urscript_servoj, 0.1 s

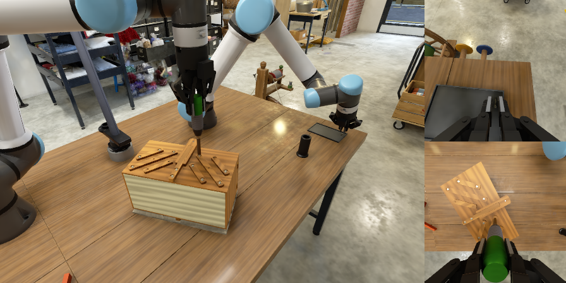R joints 40 14 75 89 90 41, 425 67 346, 1 0 -100, 0 100 0, 31. L joints -33 34 104 153 116 -123, 627 753 49, -3 49 -87, 100 6 0, 10. Camera 854 -306 619, -58 58 -57, 72 70 -3
servoj([0.7065, 0.2431, 1.3014, 1.5455, 1.5732, 0.7077]) # right
rq_move(162) # right
servoj([-0.5790, 0.5847, 1.8111, 2.6757, 2.0208, -2.1497]) # left
rq_move(225) # left

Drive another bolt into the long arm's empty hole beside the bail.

servoj([0.7071, 0.2433, 1.3067, 1.5507, 1.5746, 0.7083]) # right
rq_move(192) # right
